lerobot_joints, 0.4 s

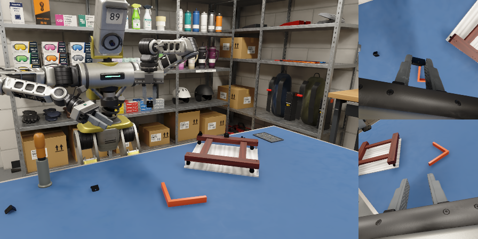R joints 103 75 -117 139 -139 22 48, 409 -123 216, 59 66 -47, 74 -68 -3, 36. L joints 119 20 -101 89 117 -90 41, 432 47 293, -1 0 -100, 43 90 0, 25. Torso joints 368. Base. Camera 1395 -386 507, -83 49 -26, 51 86 1
{"right_j1.pos": 103.3, "right_j2.pos": 74.5, "right_j3.pos": -116.8, "right_j4.pos": 138.6, "right_j5.pos": -139.0, "right_j6.pos": 22.1, "right_j7.pos": 48.0, "right_grip.pos": 33, "left_j1.pos": 118.6, "left_j2.pos": 19.8, "left_j3.pos": -101.4, "left_j4.pos": 89.5, "left_j5.pos": 116.9, "left_j6.pos": -89.5, "left_j7.pos": 41.1, "left_grip.pos": 23, "t1.pos": 368.2, "forward.pos": 0.0, "left.pos": 0.0, "turn_left.pos": 0.0}

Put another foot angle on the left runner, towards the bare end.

{"right_j1.pos": 103.4, "right_j2.pos": 56.6, "right_j3.pos": -115.6, "right_j4.pos": 127.0, "right_j5.pos": -120.9, "right_j6.pos": 53.1, "right_j7.pos": 59.4, "right_grip.pos": 37, "left_j1.pos": 113.2, "left_j2.pos": 28.8, "left_j3.pos": -105.4, "left_j4.pos": 88.9, "left_j5.pos": 110.1, "left_j6.pos": -86.9, "left_j7.pos": 25.4, "left_grip.pos": 20, "t1.pos": 368.6, "forward.pos": 0.0, "left.pos": 0.0, "turn_left.pos": 0.0}
